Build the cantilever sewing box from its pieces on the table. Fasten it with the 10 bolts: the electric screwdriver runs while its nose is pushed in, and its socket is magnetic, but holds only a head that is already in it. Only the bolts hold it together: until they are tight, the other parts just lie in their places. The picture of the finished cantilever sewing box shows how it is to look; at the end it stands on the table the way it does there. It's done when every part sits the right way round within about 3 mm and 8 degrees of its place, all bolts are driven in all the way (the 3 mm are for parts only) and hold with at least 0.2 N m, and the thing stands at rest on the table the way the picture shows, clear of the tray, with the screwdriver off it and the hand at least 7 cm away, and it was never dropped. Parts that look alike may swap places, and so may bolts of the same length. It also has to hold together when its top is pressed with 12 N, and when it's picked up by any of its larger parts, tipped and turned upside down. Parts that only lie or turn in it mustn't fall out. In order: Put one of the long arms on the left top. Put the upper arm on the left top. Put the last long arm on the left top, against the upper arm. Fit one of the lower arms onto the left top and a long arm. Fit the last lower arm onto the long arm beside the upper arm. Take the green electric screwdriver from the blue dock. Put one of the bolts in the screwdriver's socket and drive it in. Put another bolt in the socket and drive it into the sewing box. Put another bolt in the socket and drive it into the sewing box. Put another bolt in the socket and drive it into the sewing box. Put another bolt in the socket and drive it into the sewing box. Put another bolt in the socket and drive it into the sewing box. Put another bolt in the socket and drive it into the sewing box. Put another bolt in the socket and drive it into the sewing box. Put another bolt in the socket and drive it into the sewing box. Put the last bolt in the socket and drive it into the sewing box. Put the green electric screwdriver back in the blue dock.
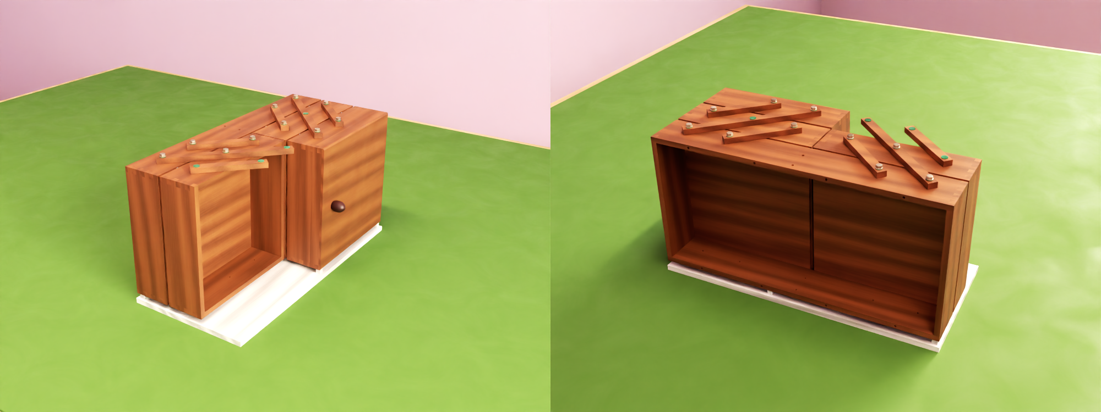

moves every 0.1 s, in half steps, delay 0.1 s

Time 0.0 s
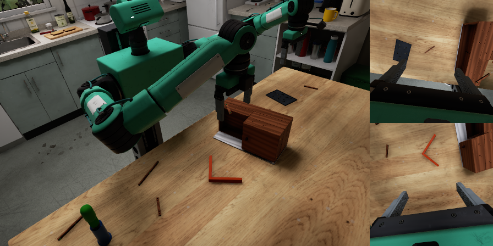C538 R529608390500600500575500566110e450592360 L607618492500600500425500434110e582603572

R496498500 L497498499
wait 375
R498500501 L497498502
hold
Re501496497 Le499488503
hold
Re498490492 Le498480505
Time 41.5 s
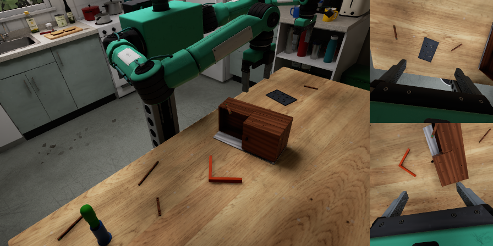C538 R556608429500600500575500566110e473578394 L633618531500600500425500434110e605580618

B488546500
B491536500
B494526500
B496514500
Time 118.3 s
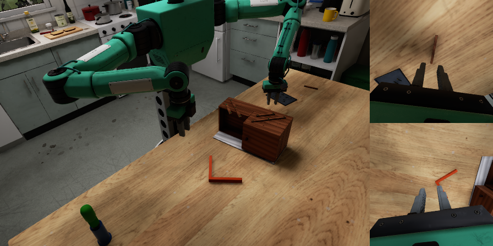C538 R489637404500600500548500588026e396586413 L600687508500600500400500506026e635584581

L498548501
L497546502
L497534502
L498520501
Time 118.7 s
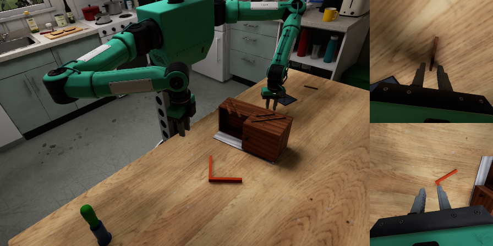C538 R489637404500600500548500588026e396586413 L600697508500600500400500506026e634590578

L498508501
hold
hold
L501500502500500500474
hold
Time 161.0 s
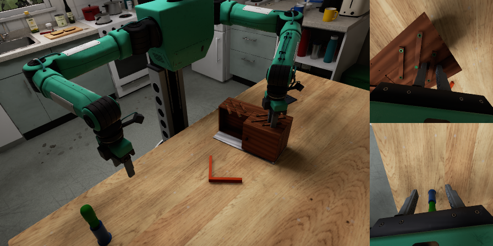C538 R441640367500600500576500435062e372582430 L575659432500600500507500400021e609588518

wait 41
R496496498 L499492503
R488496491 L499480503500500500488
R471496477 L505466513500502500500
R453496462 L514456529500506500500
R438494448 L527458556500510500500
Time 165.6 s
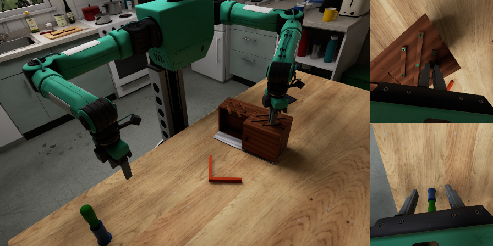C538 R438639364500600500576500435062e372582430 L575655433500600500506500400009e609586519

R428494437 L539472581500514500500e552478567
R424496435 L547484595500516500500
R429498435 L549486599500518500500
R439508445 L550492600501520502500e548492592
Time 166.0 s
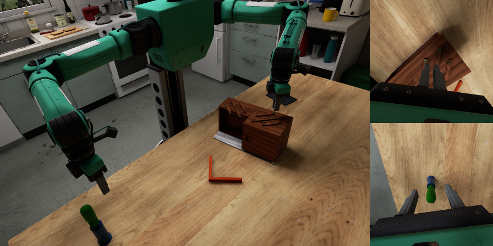C538 R424639351500600501576500435062e373582429 L583649447501600499497499400009e620581533

R454524459e519500485 L553498601501518502500
R471528477 L554502603502518499500e537500598
R488518495e506492494 L554504603500518500500
R496516505 L549514603501518502500
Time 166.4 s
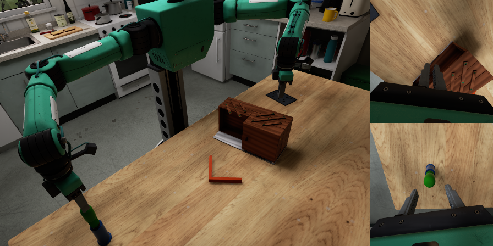C538 R413643341501600501576500435062e376584426 L594648468501600499483499401009e630579554

L548510597500518500500
L546518598502518499500
R501498502 L547514595502518499500
L547516595503518501500
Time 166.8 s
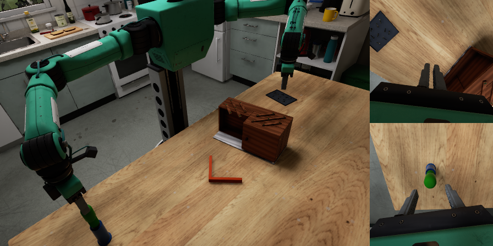C538 R413645341500600500576500435062e376583426 L604651489501600499470499405009e634581577

L545520596503518501500e496504599
L546520598500518500500
L546518602500518500500
L546518602500518500500
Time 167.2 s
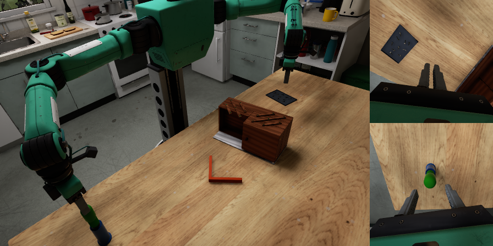C538 R413645341500600500576500435062e376582426 L614655509500600499457500410009e634582599

L547514595500516500500
L545510583502514499500
L539508570502512499500
L529506550500510500500
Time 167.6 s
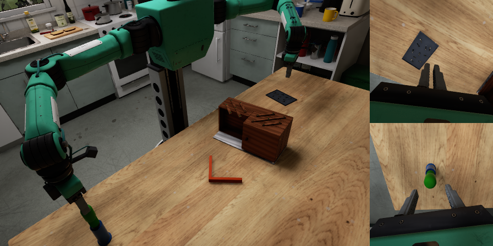C538 R413645341500600500576500435062e376582426 L624658529500600500446500416009e628583621

L517504534500506500500
L508502518
hold
hold
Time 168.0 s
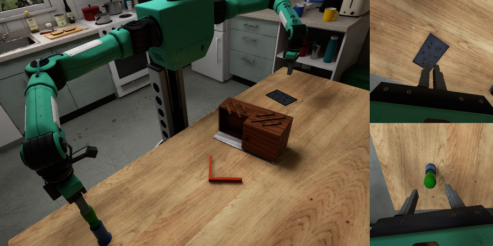C538 R413645341500600500576500435062e376582426 L629660537500600500442500419009e625583628

L499498503
L499498503500502500500
hold
hold
hold
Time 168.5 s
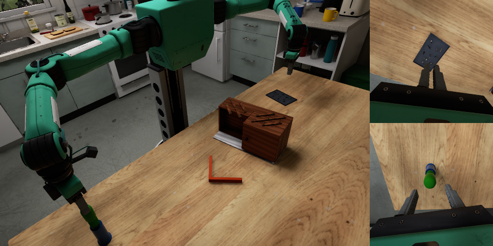C538 R413645341500600500576500435062e376582426 L629659537500600500441500419009e625583628

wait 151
L500506504
L501518506500502500500
L501538513500506500500
L498560522500510500500e500506500
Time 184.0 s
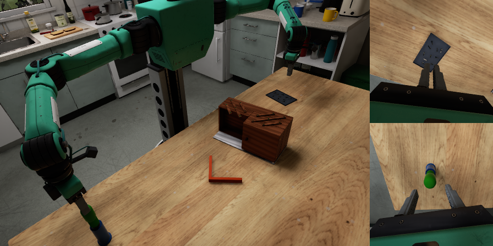C538 R413645341500600500576500435062e376582426 L629662538500600500440500420009e625584628

Re502506499 L497580527500514500500
L499592531500516500500e501514497
Re502506499 L501588530500514500500
L501574522497510499500e504512491
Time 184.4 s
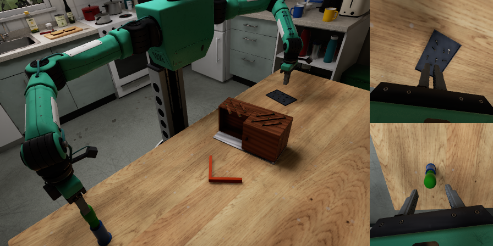C538 R413645341500600500576500435062e376582426 L629680543500600501432500426009e625587628

L500556516
L501532506500502500500
L499518503
L500506500
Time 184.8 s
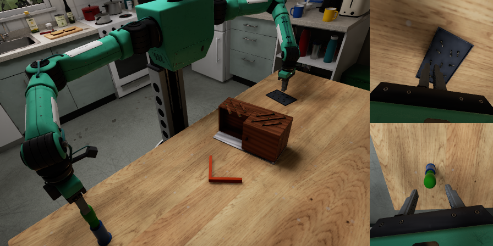C538 R413645341500600500576500435062e376583426 L629691546500600500430500429009e625589627

hold
hold
hold
L499498503
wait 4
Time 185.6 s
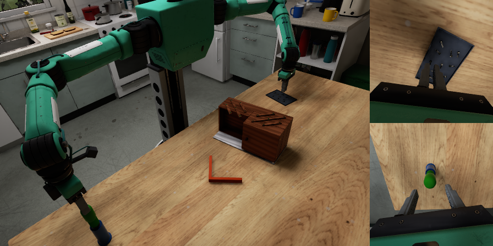C538 R413645341500600500576500435062e376583426 L629691546500600500430500429009e626589626

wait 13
R500500504 L499502503
R501508506 L497510506
R500522509498500501493 L493518511
R500542509 L489528513
R500556509 L490532510
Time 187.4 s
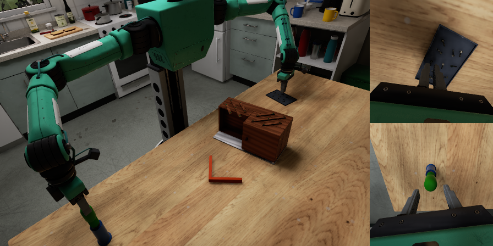C538 R413649342499600500576500435055e375583427 L628694547500600500430500429009e626590626

R503558505 L494526506
R504550502 L498516501497498499503
R502534503 L500508500499500498503
R500520504 L501504502500500500495
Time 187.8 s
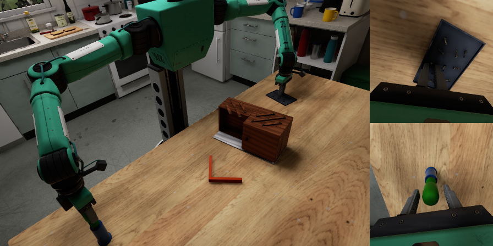C538 R414661343499600500576500435055e376585426 L627699548500600500430500428012e626591625

hold
hold
R501496502499500498460
R502496503499500498460
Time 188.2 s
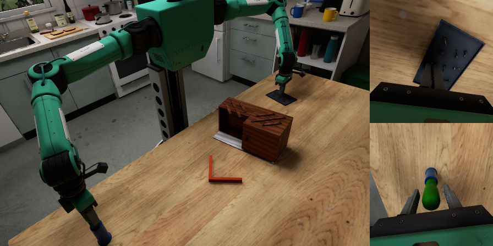C538 R414663343500600500576500435055e377585425 L627699548500600500430500428004e626592625

R500498504500500500460
R501498502500500500466
hold
hold
L499504503499500498495
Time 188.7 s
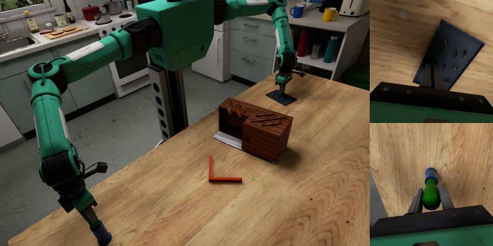C538 R414663343500600500576500435034e377585426 L627699548500600500430500428004e626592625

hold
L499504503500500500500
hold
hold
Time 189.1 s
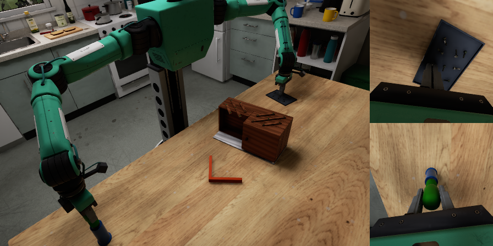C538 R414663343500600500576500435034e377585426 L627699547500600500430500428001e626592625

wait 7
R501492502 L499496503
R501480502 L499486503
R499464503 L498468492495502496500
R498450504 L492450477489502493500
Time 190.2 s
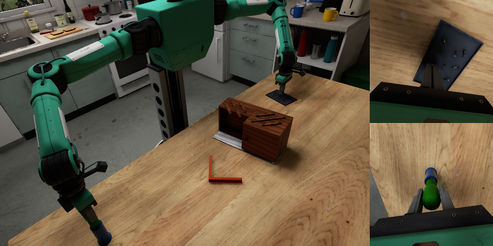C538 R414661343500600500576500435034e376585426 L627697547501600500430500428001e626591626

R498436504 L485448458481504488500
R498422504 L481458437476504482500
R498412504 L477468428473504476500e509500479
R499408503 L475468427471506477500
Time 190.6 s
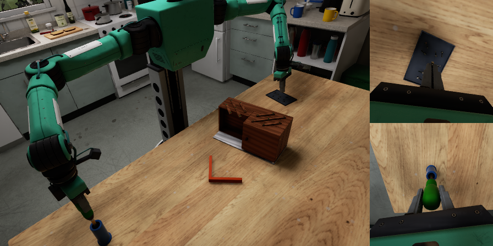C538 R413647343500600499576500435034e374583427 L623687536512598485428498430001e625590627

R510418510 L476468429469506478500
R526438522 L479470434471506477500
R547458535 L479466431471506477500
R566474548 L478464429471504477500
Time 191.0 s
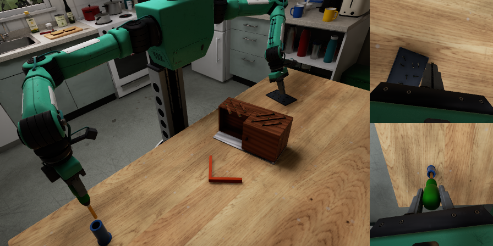C538 R417632346500600499576499435034e373581428 L618680521527590464425496434001e627592623

R581482558 L476462429471504477500e513522458
R588482563 L475462431471506477500
R589480564 L477462430471506477500
R588480563 L478466429471506477500e510532448
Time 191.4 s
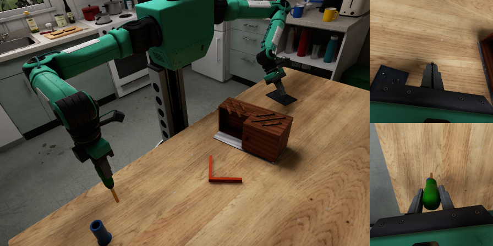C538 R434629357500600499576500435034e373581429 L613672505539575446422496438001e629597614

R590482562 L476466429469506478500
R590484562 L472464431471506477500
R593484562 L469464433471504477500e500540436
R592482565 L466466432471504477500
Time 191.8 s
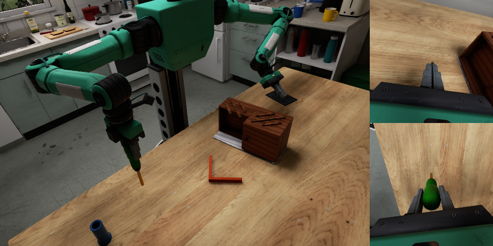C538 R454626370500600499576500435034e377581425 L607665489547554430418496442001e630604603

R593480562500500500500 L468462431470506476500
R589480560 L471460432470506476500e493538435
R589482560 L476460438472506479500
R590482562 L480464445476504482500
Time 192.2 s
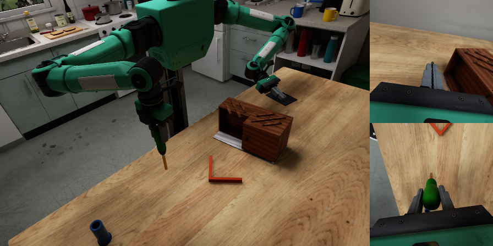C538 R473622383500600499576500435034e386581418 L601657474551529419416498446001e629613589

R590484562e567494464 L484472459480504486500
R589484560 L488482475487502489500
R587484561 L493490488
R587482561
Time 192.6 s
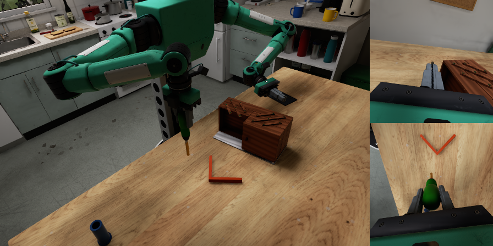C538 R493620395500600499576500435034e400581411 L598652466551514415415500448001e627617580

R590480562e587490471
R590480562 Le505500497
R587482564e594490479
R585486565 Le506508499
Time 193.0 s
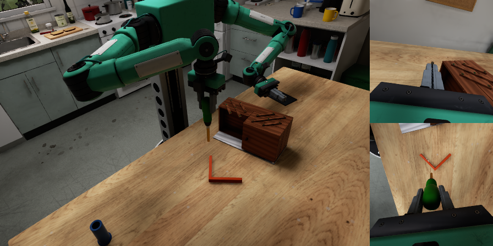C538 R512617408500600500576500435034e418580405 L597653465551514415415500448001e627617579

R587482564e597482489
R588484565 Le502506499
R588478563e603480499
R585486565 Le503506501
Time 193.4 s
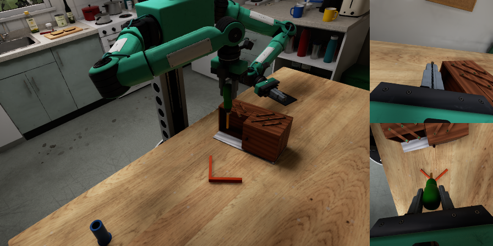C538 R531614422500600500576500435034e439577402 L598652465551514415415500448001e627617579

R587480561e601482512
R587488561
R592478561
R588480563
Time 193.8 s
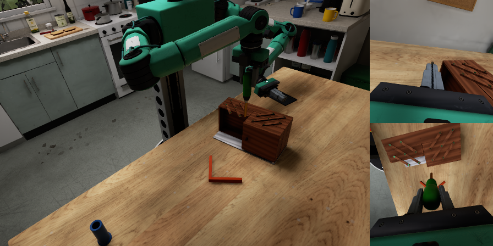C538 R550610434500600500576500435034e461574405 L598652465552514415415500448001e628618579

R587482561
R587486561
R587490561
R586490562
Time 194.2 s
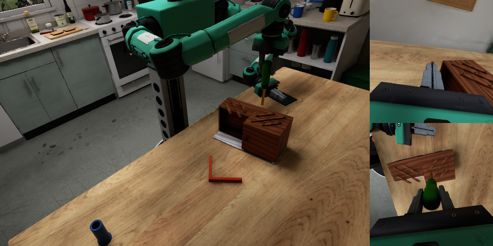C538 R570607447500600499576500435034e483571412 L598652465552514415415500448001e628618579

R584490558
R580492556
R570496550
R556498542 L496498500499502498500
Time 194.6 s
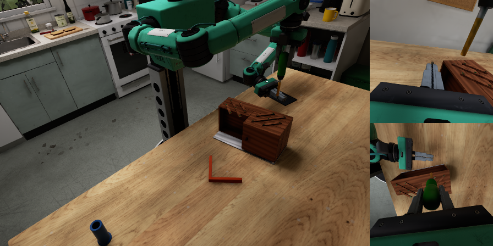C538 R588606460499600499576500435034e502569424 L598652466551514415415500448001e628618579

R540496530
R524496518 L496498500500500500500
R509496508
hold
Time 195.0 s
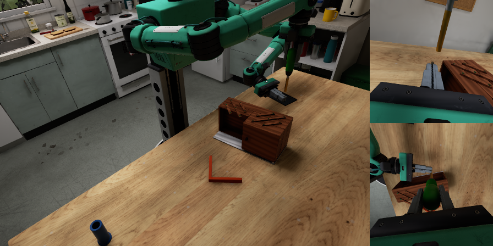C538 R597606466500600499576500435034e511568432 L598652466551514415414500448001e628618579

R497496499
hold
L498498501
hold
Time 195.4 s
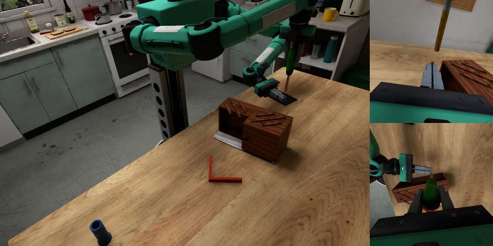C538 R597606466500600499576499435034e511568433 L598652465551514415414500448001e628618579

hold
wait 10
R497498502
R497504502
R497512502
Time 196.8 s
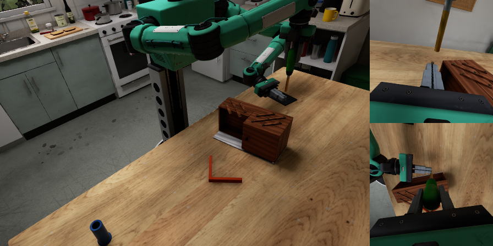C538 R597607466500600499576499435034e511568433 L598652466551514415414500448001e628618579

R498520504
R498524505
R498520504
R497512502 L498496501
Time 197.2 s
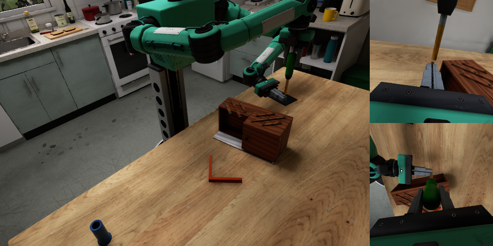C538 R597612467500600499576500435034e512570433 L598652466551514415414500448001e628618579

R496508500
R496504500
hold
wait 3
L496494500
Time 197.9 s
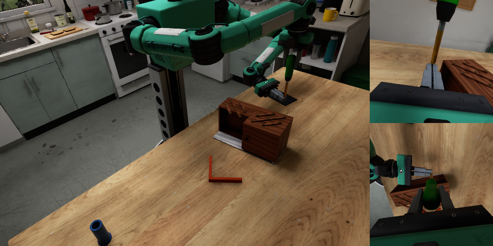C538 R597613467500600499576499435034e511572432 L598652466551514415414500448001e628618579

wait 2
R498504501
R497506502
R497508502
hold
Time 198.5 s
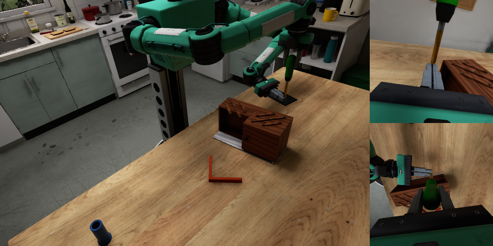C538 R597614467500600499576499435034e512572432 L598652466551514415414500448001e628618579

R497506499
R497508499
hold
R497506502
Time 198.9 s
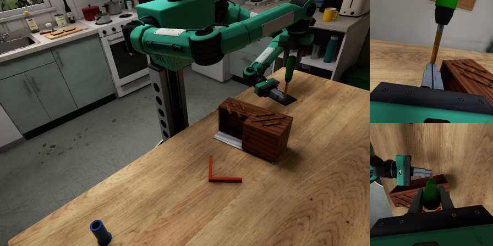C538 R598615467500600499576499435034e512572432 L598652466551515415414500448001e628618579

R497506502
hold
R497500502
R497496502
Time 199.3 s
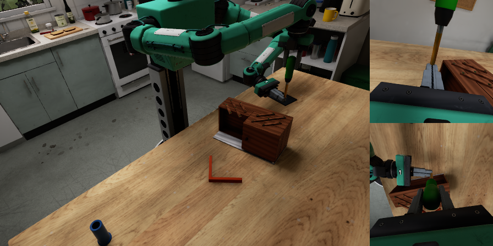C538 R598615467500600499576499435034e512572432 L598652466551514415414500448001e628618579

R497492502
R497492502
hold
hold
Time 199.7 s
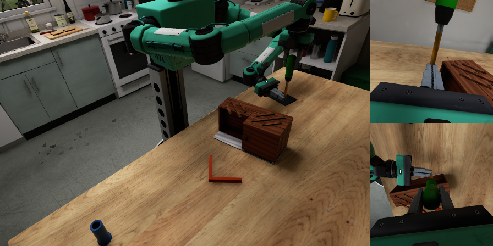C538 R598614467500600499576499435034e512572433 L598652466551514415414500448001e628618579

hold
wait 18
L497500499500500500514
L497500499500500500509
hold
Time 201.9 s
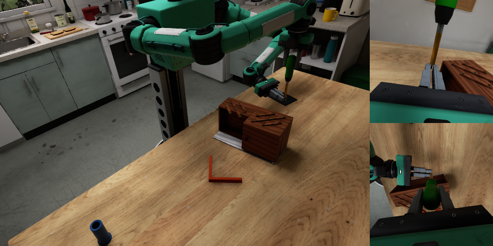C538 R598614467500600499576499435034e512572433 L598652466551514415414500448015e628618579

hold
R497494499 L497496502
R497488499 L492496509
R496480500 L489496520500498500500
R494472501 L491500537502492508500
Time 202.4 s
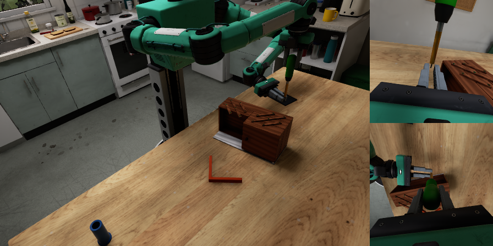C538 R598613467500600499576500435034e512571433 L597652466551514415414500448010e628618580

R495466498 L497504552503486517500e500500525
R492470491 L505512557503480521500
R489480476 L514518554502476524500
R482494455 L519522549503476526500
